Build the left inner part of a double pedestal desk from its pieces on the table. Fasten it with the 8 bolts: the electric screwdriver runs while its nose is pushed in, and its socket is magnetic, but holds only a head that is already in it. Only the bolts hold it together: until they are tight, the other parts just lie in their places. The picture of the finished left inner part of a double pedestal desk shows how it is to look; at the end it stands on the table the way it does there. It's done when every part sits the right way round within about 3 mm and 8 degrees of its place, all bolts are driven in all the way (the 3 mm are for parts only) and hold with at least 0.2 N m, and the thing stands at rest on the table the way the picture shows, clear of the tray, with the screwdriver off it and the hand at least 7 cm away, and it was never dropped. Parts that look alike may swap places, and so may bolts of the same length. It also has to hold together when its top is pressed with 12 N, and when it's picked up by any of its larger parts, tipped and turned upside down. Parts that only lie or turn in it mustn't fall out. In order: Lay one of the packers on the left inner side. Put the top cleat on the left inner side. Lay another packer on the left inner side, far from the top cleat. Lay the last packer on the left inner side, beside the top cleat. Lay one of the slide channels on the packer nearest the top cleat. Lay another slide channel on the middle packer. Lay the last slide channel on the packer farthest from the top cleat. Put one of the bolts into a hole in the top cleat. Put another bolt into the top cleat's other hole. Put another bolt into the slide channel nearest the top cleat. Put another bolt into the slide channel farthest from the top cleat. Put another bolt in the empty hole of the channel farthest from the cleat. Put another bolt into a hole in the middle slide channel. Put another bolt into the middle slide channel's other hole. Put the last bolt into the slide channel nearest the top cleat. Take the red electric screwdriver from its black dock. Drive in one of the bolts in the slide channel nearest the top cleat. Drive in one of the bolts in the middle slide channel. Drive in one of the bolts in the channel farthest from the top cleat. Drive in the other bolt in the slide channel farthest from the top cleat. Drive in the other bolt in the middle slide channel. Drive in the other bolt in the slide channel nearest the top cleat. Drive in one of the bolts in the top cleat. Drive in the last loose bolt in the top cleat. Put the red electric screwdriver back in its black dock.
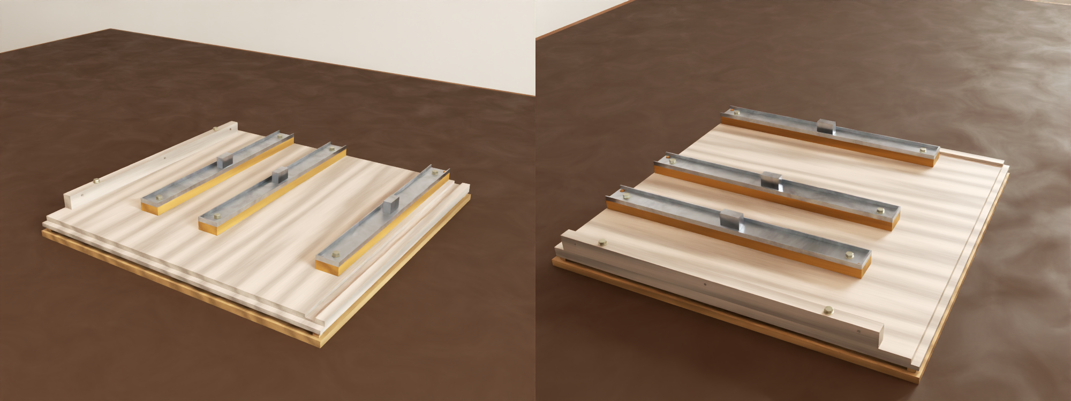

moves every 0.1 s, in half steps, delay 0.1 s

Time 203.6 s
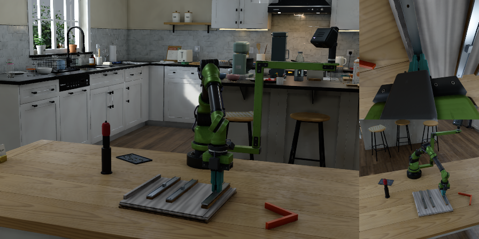C511 R531634637500600501408500540007e527534702

R500504500
R500504500
R500504500
hold
R500504500
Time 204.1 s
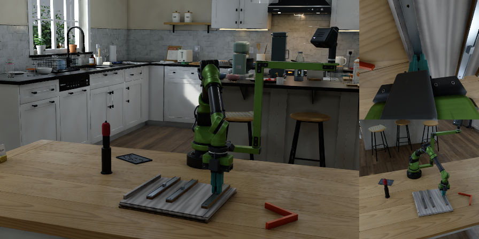C511 R531635637500600501408500540007e527535701

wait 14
R500502500
R500500500500502500514
R500500500500502500509
hold
hold
hold
R500494500
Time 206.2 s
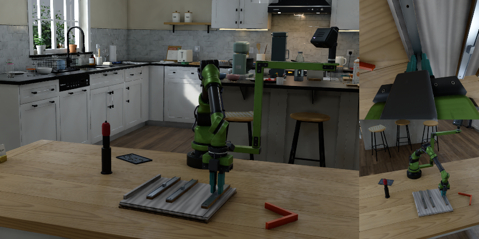C511 R531635637500600501409500540016e527535701

R500486500500500500524
R500470500
R500452500
R500444500
R500444500
